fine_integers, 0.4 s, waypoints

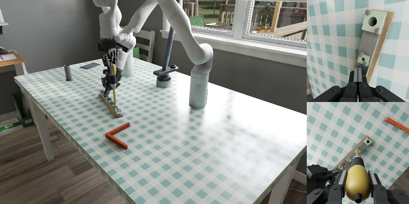R 432 90 995, 0 1 -100, 85 53 1, 36. L 396 -48 815, 50 0 -87, -87 0 -50, 0. Camera 981 1032 1339, -59 -68 -44, -76 65 -1
43198,9034,99461,-15233,-27467,-163,3628,39565,-4797,81520,-19283,19266,-5189,0

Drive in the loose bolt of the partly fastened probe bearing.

43077,9191,98699,-15217,-27469,-189,2647,39698,-4787,80522,-19260,19292,-5164,3
